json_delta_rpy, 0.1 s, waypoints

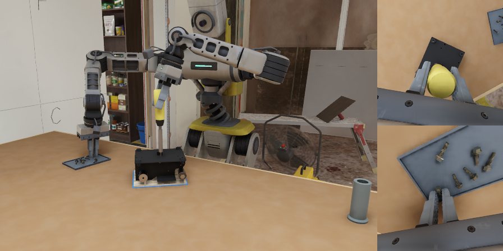R 415 -326 17, -6 -15 -99, 92 -39 0, 9. L 468 26 251, 26 -23 -94, -65 -76 1, 34. Base. Camera 1280 602 418, -84 -48 -23, -50 87 0

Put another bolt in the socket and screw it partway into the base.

{"right": {"position": {"x": 0.3, "y": -0.2, "z": -3.2}, "rotation": {"roll": 8.3, "pitch": -3.3, "yaw": -0.2}, "grip": 0.09}, "left": {"position": {"x": -0.4, "y": 0.1, "z": -0.4}, "rotation": {"roll": -0.3, "pitch": -0.2, "yaw": -0.2}, "grip": 0.22}, "base": {"forward": -0.1, "left": 0.0, "turn_left": 0.0}}
